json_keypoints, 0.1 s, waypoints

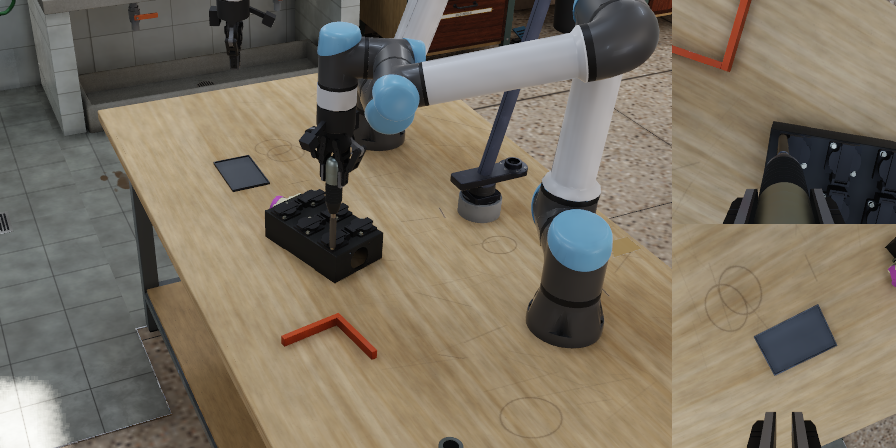R 451 -404 1058, 1 0 -100, 44 90 1, 10. L 423 101 1017, 2 1 -100, 47 -88 0, 34. Camera 1084 1538 1946, -35 -76 -55, -91 41 2
{"right": {"points": [449.9, -404.1, 1178.2, 444.5, -417.1, 1058.1, 457.8, -390.2, 1058.4]}, "left": {"points": [420.2, 99.8, 1136.8, 435.3, 77.0, 1016.9, 410.2, 124.4, 1016.8]}}

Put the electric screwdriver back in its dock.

{"right": {"points": [450.4, -404.5, 1178.3, 444.4, -417.2, 1058.2, 457.7, -390.3, 1058.5]}, "left": {"points": [420.6, 105.4, 1151.2, 433.5, 86.6, 1031.3, 412.9, 125.6, 1031.1]}}
